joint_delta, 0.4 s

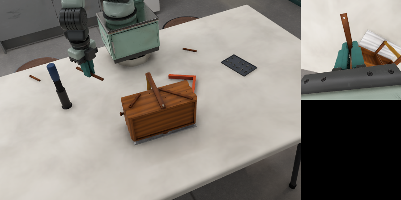R joints 42 26 9 115 -7 41 -60, 350 -274 248, -1 0 -100, -52 85 0, 11. Camera 1240 -337 920, -67 22 -70, 38 92 -8

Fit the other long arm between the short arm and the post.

R466527578498432487338489
